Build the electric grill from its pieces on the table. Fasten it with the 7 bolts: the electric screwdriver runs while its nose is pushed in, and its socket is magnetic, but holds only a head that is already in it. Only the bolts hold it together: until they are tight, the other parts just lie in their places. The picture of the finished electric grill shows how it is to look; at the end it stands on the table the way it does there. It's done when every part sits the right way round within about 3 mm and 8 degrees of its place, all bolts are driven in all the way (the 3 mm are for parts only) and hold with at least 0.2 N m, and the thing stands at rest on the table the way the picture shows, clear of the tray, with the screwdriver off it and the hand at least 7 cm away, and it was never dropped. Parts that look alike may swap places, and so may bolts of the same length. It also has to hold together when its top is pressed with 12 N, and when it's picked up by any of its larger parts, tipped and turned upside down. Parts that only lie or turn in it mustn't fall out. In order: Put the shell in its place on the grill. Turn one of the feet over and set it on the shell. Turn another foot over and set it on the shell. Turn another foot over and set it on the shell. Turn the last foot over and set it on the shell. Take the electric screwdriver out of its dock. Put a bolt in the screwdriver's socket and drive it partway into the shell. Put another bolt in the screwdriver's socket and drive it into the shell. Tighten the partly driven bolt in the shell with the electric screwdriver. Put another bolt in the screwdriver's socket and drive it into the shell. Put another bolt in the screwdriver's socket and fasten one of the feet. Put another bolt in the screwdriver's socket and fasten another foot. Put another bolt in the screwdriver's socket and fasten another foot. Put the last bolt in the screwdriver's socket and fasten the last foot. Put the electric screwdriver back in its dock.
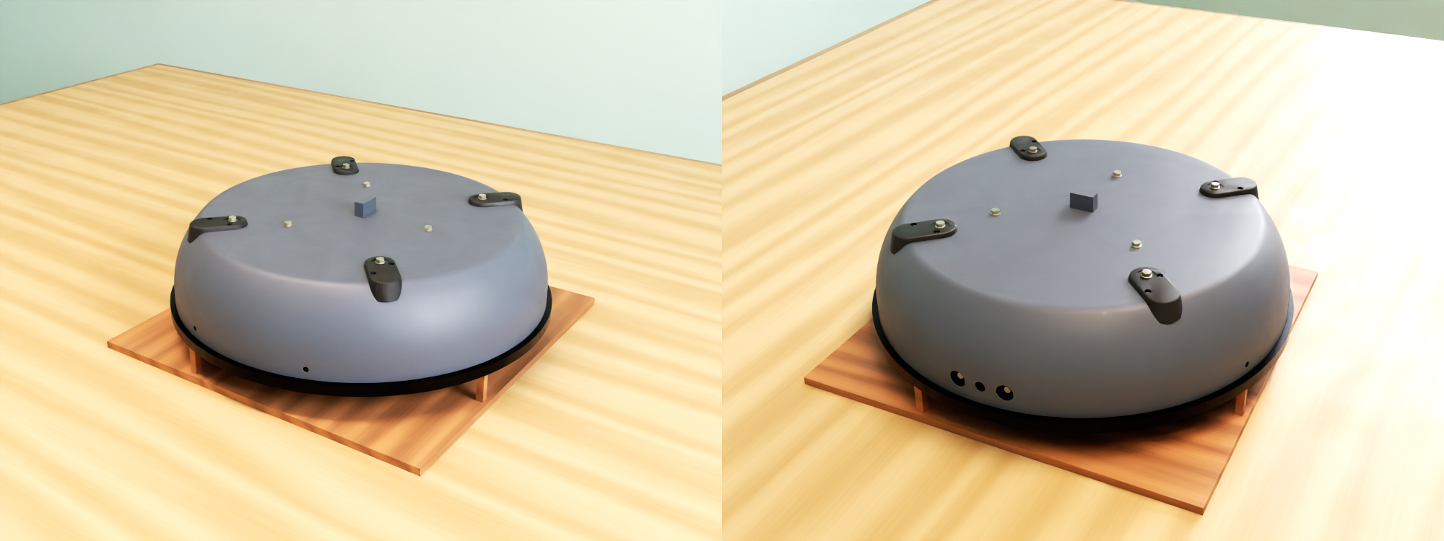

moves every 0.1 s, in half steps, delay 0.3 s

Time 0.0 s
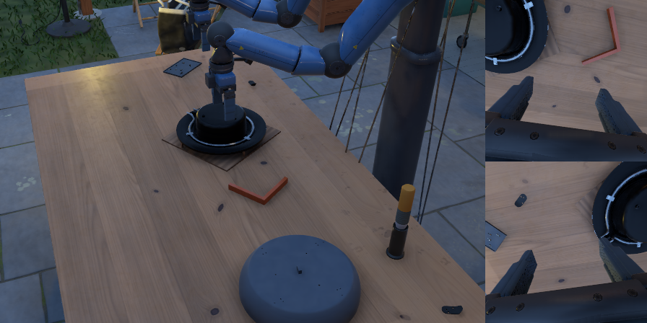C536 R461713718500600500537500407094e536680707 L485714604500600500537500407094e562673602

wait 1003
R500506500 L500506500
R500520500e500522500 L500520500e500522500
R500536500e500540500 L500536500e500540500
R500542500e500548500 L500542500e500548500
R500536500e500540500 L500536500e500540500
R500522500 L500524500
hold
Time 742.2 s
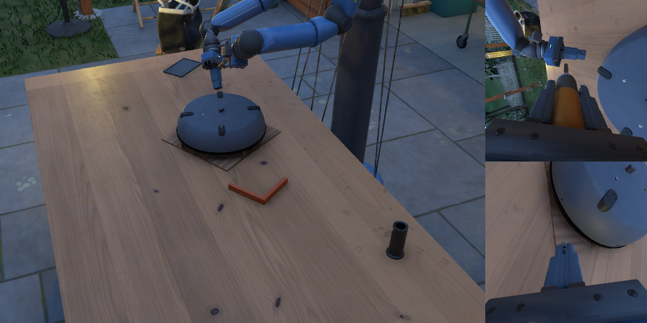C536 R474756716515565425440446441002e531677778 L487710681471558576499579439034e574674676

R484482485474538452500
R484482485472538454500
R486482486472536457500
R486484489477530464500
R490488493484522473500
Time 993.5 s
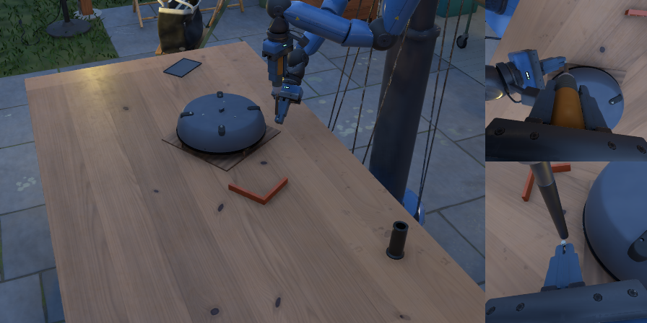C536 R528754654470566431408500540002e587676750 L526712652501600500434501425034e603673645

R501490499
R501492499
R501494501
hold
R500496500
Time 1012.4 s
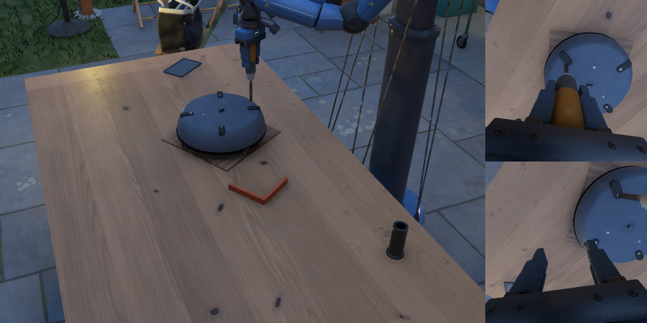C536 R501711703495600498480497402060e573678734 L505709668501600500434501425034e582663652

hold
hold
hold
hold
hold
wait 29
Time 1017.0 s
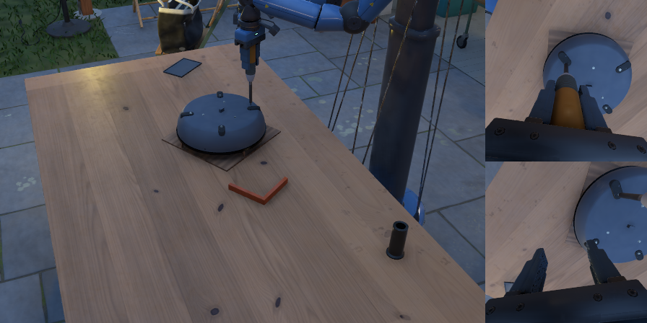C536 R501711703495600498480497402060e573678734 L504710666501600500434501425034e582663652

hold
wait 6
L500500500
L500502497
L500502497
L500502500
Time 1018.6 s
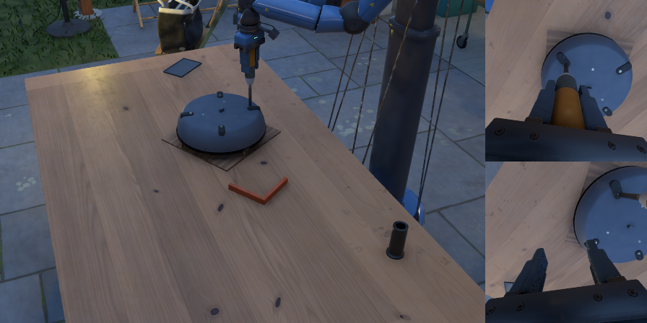C536 R501711703495600498480497402060e573678734 L504712666501600500434501425034e582663652

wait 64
L500500500
L500504500
L503506500
L503508500
L503514500
L501516501
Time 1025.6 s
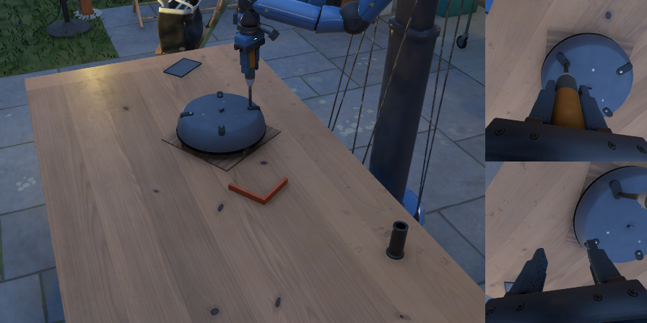C536 R501711703495600498480497402060e573678734 L504713666501600500434501425034e582663652

L501514501
L503514500500502500500
hold
hold
hold
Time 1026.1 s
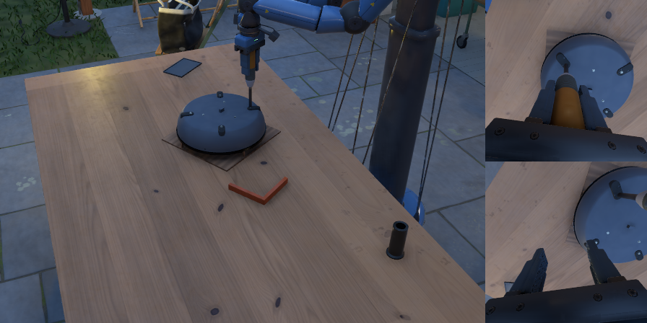C536 R501711703494600498480497402060e573678734 L504714666501600499434500425034e582663652

hold
hold
hold
hold
hold
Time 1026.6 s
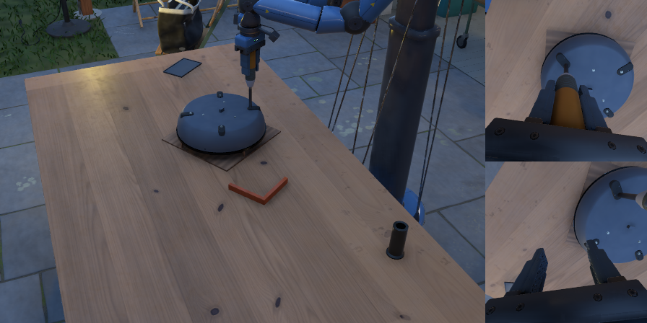C536 R501711703494600498480497402060e573678734 L504714666501600499433500426034e582663652

hold
hold
hold
hold
hold
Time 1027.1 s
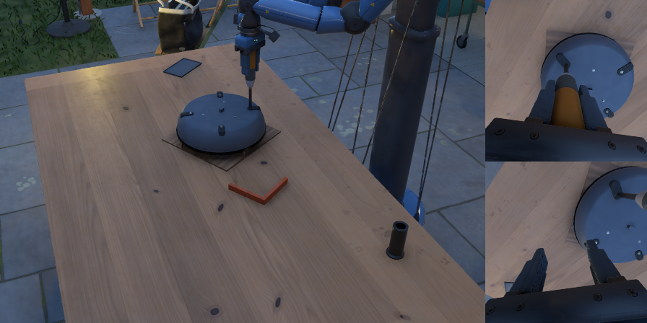C536 R501711703494600498480497402060e573678734 L504714666501600499433500426034e582663652

hold
hold
hold
hold
hold
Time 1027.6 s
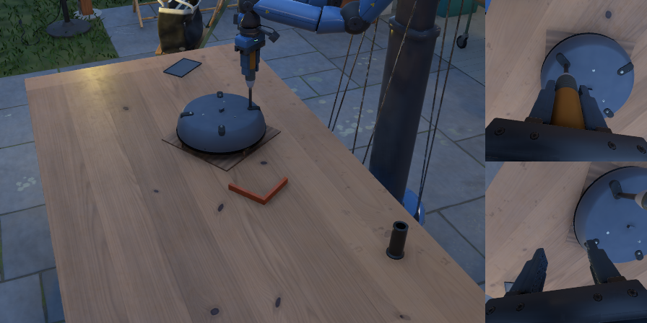C536 R501711703494600498480497402060e573678734 L504714666501600499433500426034e582663652

hold
hold
hold
hold
hold
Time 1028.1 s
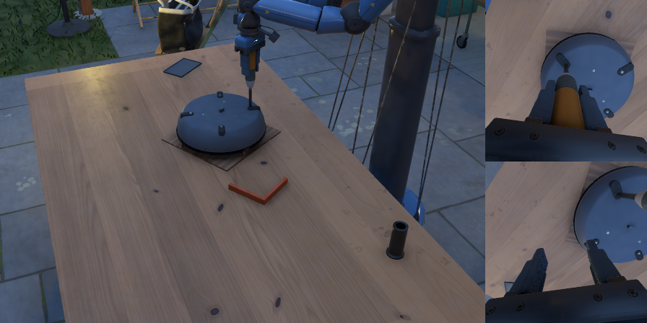C536 R501711703494600498480497402060e573678734 L504715666501600499433500426034e583663652

hold
hold
hold
hold
hold
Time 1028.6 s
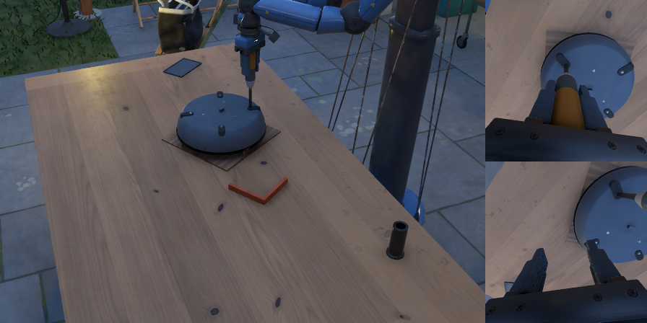C536 R501711703494600498480497402060e573678734 L504715666501600499433500426034e583663652

hold
hold
hold
hold
hold
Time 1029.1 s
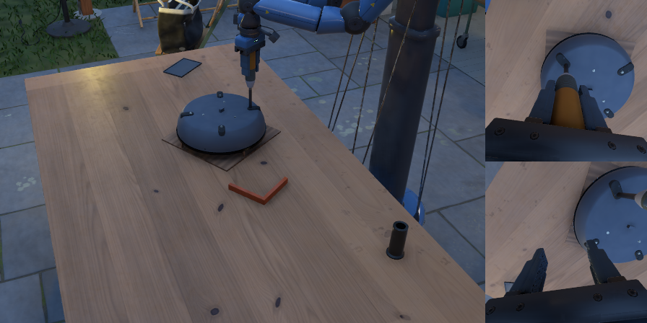C536 R501711703494600498480497402060e573678734 L504715666500600499433500426034e583663652

hold
hold
hold
hold
hold
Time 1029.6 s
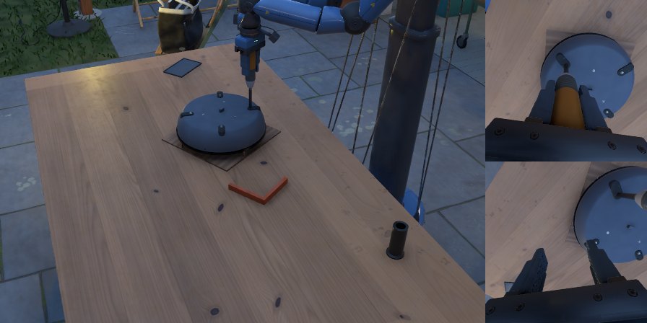C536 R501711703494600498480497402060e573678734 L504715666500600499433500425034e583663652

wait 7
L501502501
L501492501
L500486500
L500478497
L496472493
L490478488
L490486488
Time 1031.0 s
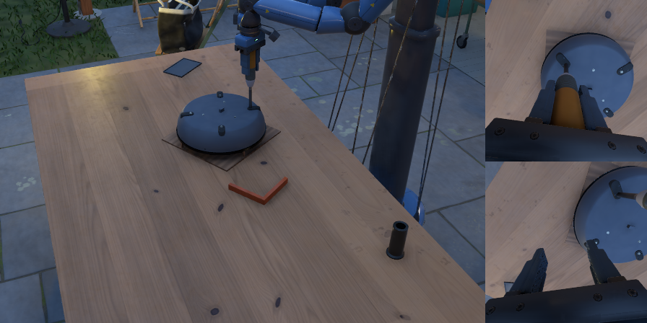C536 R501711703495600498480497402060e573678734 L504713666501600499433500426034e582663652

L494492494
hold
hold
hold
hold
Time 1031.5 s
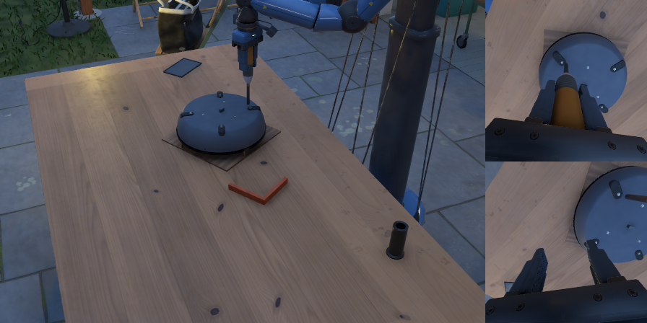C536 R501711703495600498480497402060e573678734 L502709664501600500433500426034e580662651

hold
hold
hold
hold
hold
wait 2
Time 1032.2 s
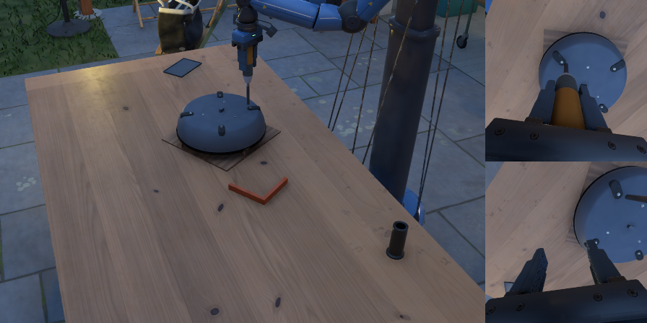C536 R501711703495600498480497402060e573678734 L502709664501600500433500426034e580662651

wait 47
L506498494500498500500
L515498478500494500500
L526496458500488500500
L539498438500482500500
L550500424500478500500
L556500418500476500500
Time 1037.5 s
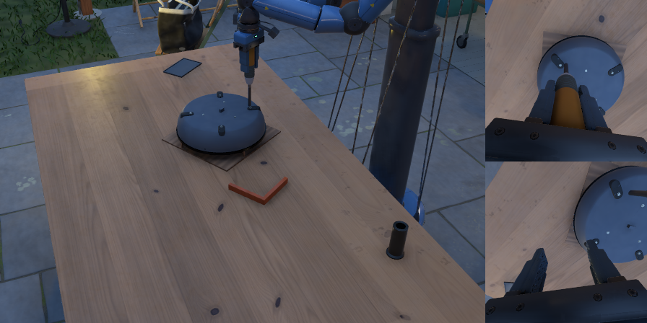C536 R501711703495600498480497402060e573678734 L505709659501600500437500422034e584664649

L557500416499476499500
L557498416499476499500
L556496418499476499500
L556498418499476499500
L557500419500476500500
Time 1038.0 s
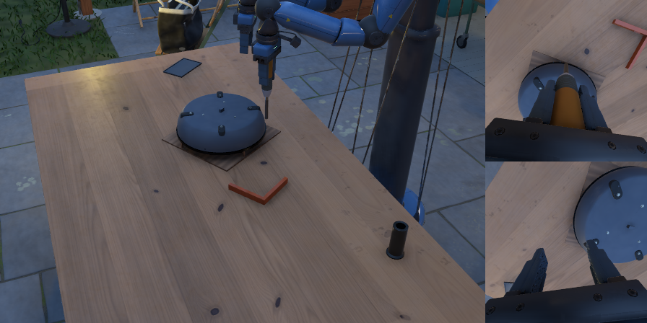C536 R501711703495600498480497402060e573678734 L520709636501600500456500410034e597671641

L559500418500474500500
L559500418499474499500
L557500416499476499500
L557500414500476500500
L557500414500476500500
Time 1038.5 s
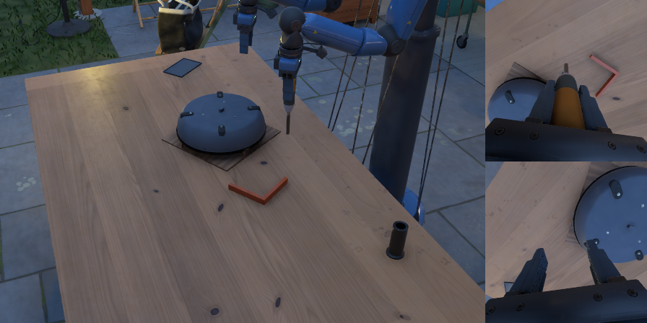C536 R501711703495600498480497402060e573678734 L536710614501600500479500402034e609675636

L559502415499476499500
L557504416499474499500
L554502417499476499500
L553498415499476499500
L554496414499476499500
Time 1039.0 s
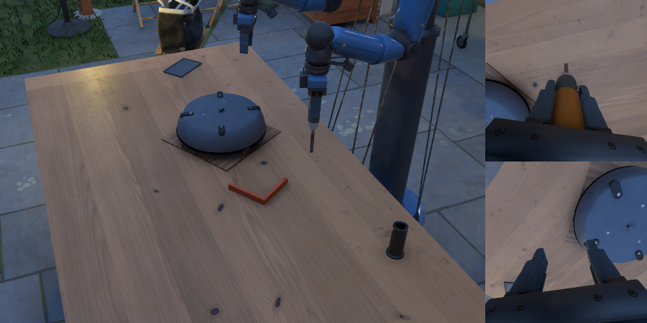C536 R501711703495600498480497402060e573678734 L552711590501600501503501400034e616676632

L557496414499476499500
L557496414500474500500
L557496414499474501500
L557496414497476500500
L557496414499476499500
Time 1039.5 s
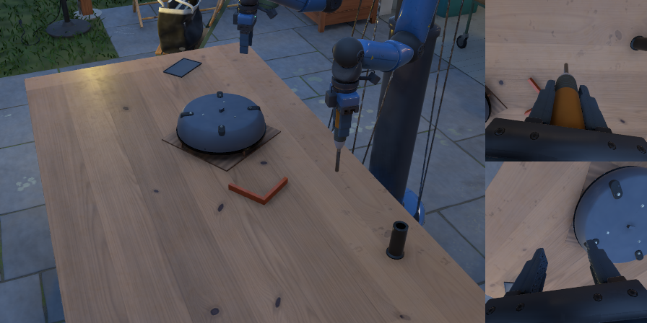C536 R501711703495600498480497402060e573678734 L568711567501600501526501404034e617675625

L557496414499476499500
L556498415499476499500
L556500415499476499500
L556498418500476500500
L553494421500476500500
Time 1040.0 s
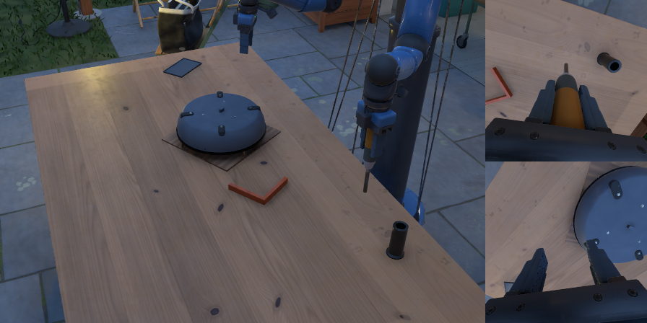C536 R501711703495600498480497402060e573678734 L584711543501600501548500412034e617671612

L550494427499478499500
L541496440497482500500
L529496458497488500500
L515496476499492499500
hold
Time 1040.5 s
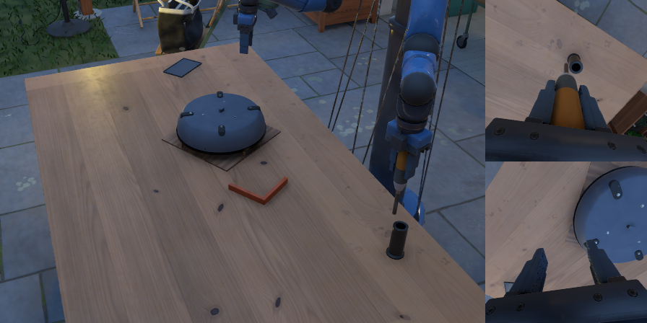C536 R501711703495600498480497402060e573678734 L598711523501600501566501425034e619665598

hold
hold
hold
hold
hold
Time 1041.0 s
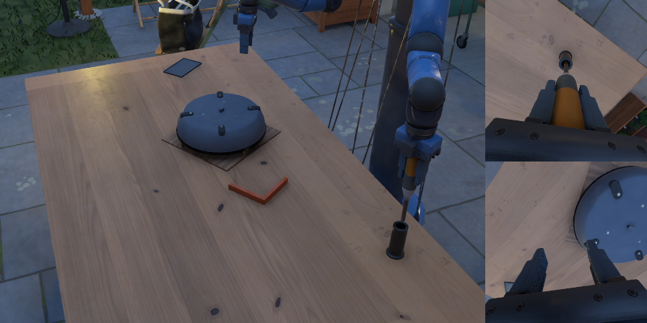C536 R501711703495600498480497402060e573678734 L600711519501600501568500427034e619663595

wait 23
L500498500
L500508500
L499522499
L500538500
L500548500
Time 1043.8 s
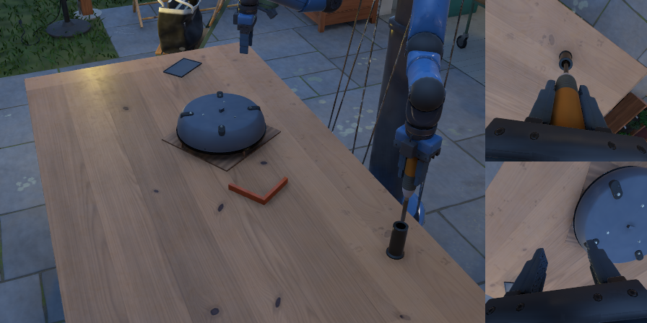C536 R501711703495600498480497402060e573678734 L600712519501600501568500427034e619663595

L500554500
L497552500
L499544499
L500534500
L501524501
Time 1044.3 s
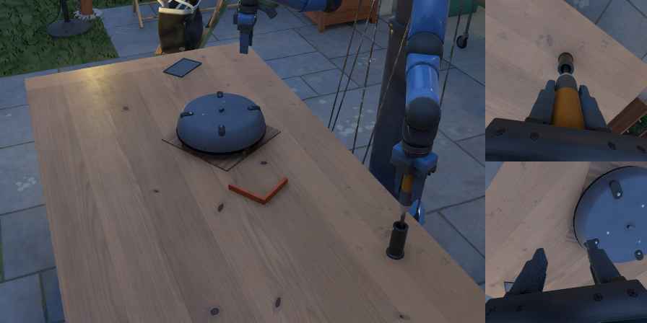C536 R501711703495600498480497402060e573678734 L600725519501600501568500427034e619664595

L501518501
L501514501
L500510500
L500508500
L500506500
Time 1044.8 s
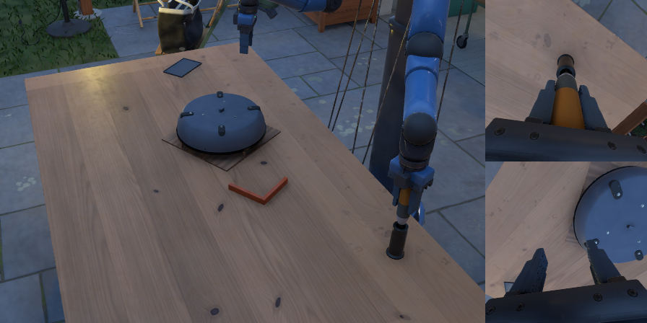C536 R501711703495600498480497402060e573678734 L600734519501600501568500427034e619663594

L500508500
L499508501
L499508501
L500506500
L500502500
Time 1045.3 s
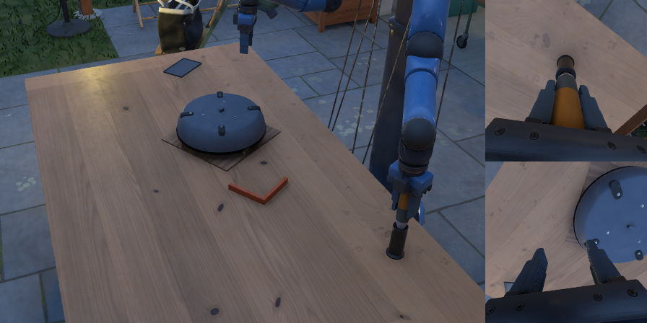C536 R501711703495600498480497402060e573678734 L600737519501600501568500427034e619662594

hold
hold
hold
hold
hold
hold
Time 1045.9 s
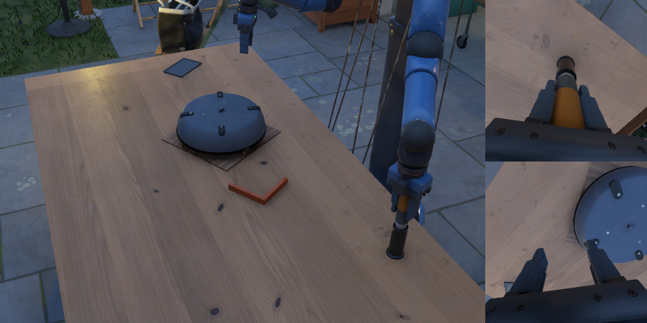C536 R501711703495600498480497402060e573678734 L600738519502600501568500427034e619662593

hold
L499500499499500501526
hold
hold
hold
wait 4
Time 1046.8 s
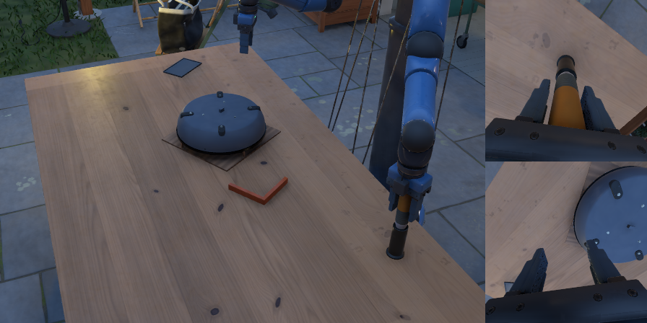C536 R501711703495600498480497402060e573678734 L599738519501600500568500427060e619662593

hold
hold
L501492501
L503474500
L503454497
L501434499
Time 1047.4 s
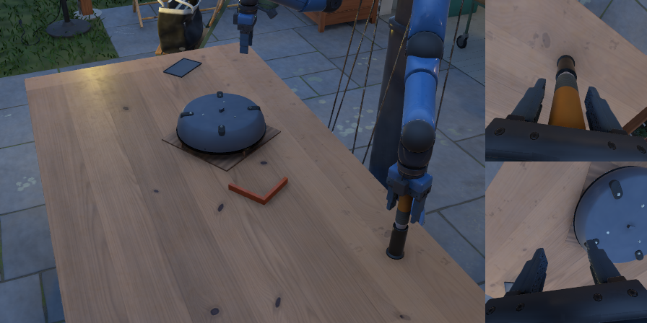C536 R501711703495600498480497402060e573678734 L599739519501600500568500427060e619662593

L501420501
L500418503
L499428501
L497448500
L499468499
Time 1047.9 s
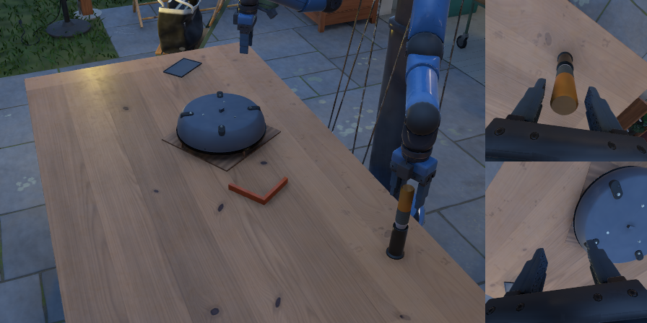C536 R501711703495600498480497402060e573678734 L600722519501600500568499427060e619664596

L500486500
hold
hold
hold
L500498500
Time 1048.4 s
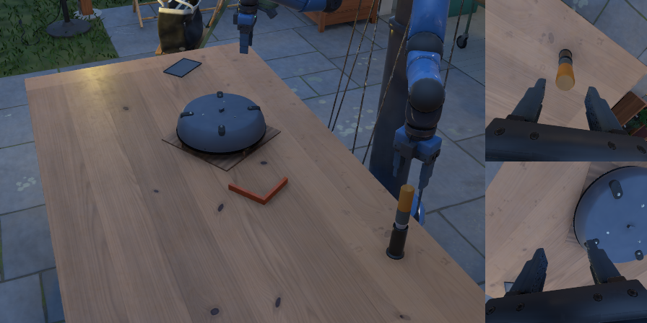C536 R501711703495600498480497402060e573678734 L600712519501600500568500427060e619663595

hold
hold
hold
hold
hold
hold
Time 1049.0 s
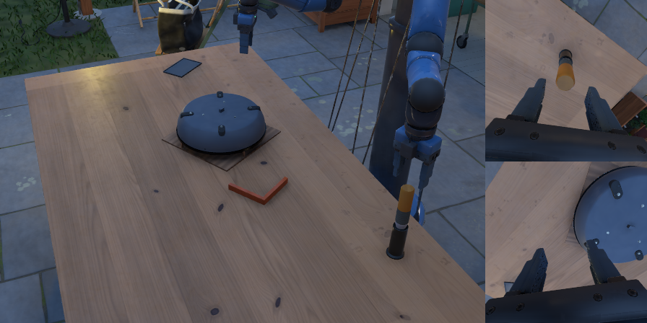C536 R501711703495600498480497402060e573678734 L600711519501600500568500427060e619663595

hold
hold
hold
hold
hold
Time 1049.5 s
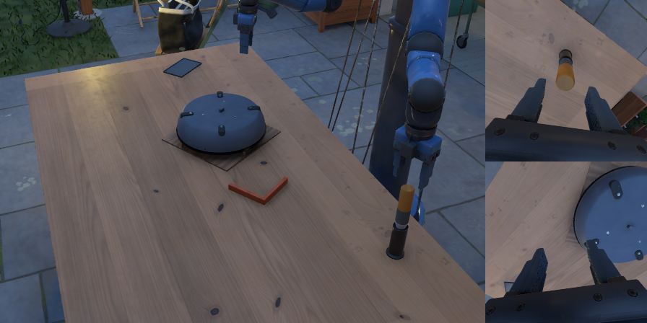C536 R501711703495600498480497402060e573678734 L600711519501600500568500427060e619663595

done
